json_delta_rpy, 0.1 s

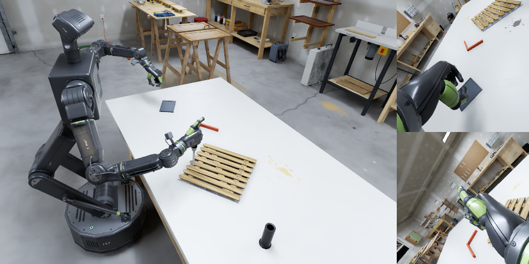R 523 -288 266, 23 97 10, 96 -24 15, 0, tips 65 95 79, 22 35 63, 6 32 58, -11 29 52, -27 35 68. L 404 288 175, 0 -8 -100, -82 57 -5, 4, tips 17 -33 107, 18 -61 108, 6 -43 74, -10 -41 66, -22 -39 60. Base. Camera 285 -1256 942, 21 78 -59, 97 -23 4

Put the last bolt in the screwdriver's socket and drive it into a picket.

{"right": {"position": {"x": -0.1, "y": -4.1, "z": -0.5}, "rotation": {"roll": -0.1, "pitch": -0.3, "yaw": -0.3}}, "left": {"position": {"x": -1.5, "y": 1.0, "z": -1.1}, "rotation": {"roll": 1.3, "pitch": 0.3, "yaw": -0.4}}}
